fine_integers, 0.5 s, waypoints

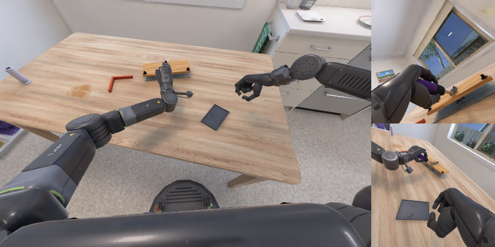R 482 -270 154, -13 28 -95, 87 49 2, 2, tips 17 35 106, 18 59 107, 6 43 74, -10 40 66, -22 39 60. L 709 59 128, 86 13 -50, -50 -5 -87, 23, tips 15 -26 124, 24 -63 125, 6 -64 125, -10 -43 56, -22 -42 51. Base. Head -3 53. Camera 109 -6 557, 53 -3 -85, -6 -100 0
48187,-27050,15441,-14499,-24753,-2581,157,1747,3455,10636,1827,5897,10737,613,4326,7427,-964,4036,6635,-2157,3936,5990,70901,5907,12828,-16521,14596,-8178,2261,1481,-2577,12409,2403,-6311,12513,566,-6364,12488,-999,-4257,5612,-2172,-4177,5114,0,0,0,-590,9224

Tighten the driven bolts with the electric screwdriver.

48178,-27072,15437,-14538,-24677,-2582,121,1753,3459,10636,1814,5914,10735,606,4323,7433,-966,4077,6468,-2142,3937,5856,70374,5839,13210,-16585,14639,-8155,831,1762,-5270,11507,2192,-5275,12174,562,-5549,12178,-997,-4277,5576,-2124,-4138,5160,-5,-25,2,-634,9225
